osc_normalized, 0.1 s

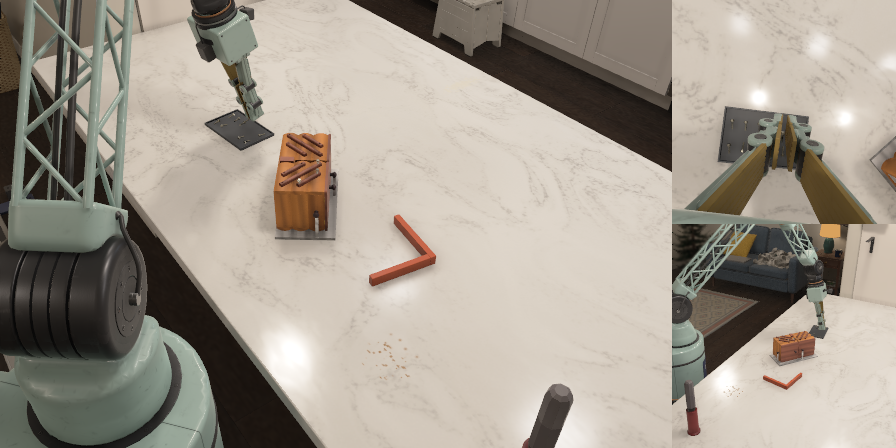R 817 99 61, 19 -16 -97, -56 -83 3, 6. Base. Camera -384 -426 822, 73 20 -65, 26 -97 0

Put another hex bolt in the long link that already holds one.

[-0.079, -0.044, 0.077, -0.087, -0.020, -0.078, 0.96, 0.000, 0.000, 0.000]
